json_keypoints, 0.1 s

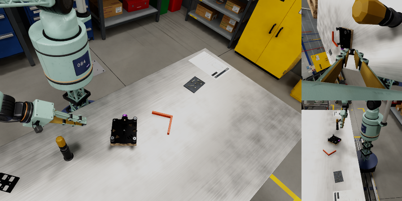R 353 -278 139, 46 61 -65, -61 -32 -73, 23. Base. Camera 876 -629 1011, -26 59 -76, 86 50 9
{"arm": {"points": [298.6, -350.9, 216.7, 366.5, -271.0, 154.4, 340.4, -284.8, 123.1]}, "base": [0.0, 0.0, 0.000]}

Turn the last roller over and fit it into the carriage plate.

{"arm": {"points": [303.3, -338.0, 212.3, 372.1, -260.3, 150.3, 352.1, -265.3, 129.0]}, "base": [0.0, -0.1, 0.000]}
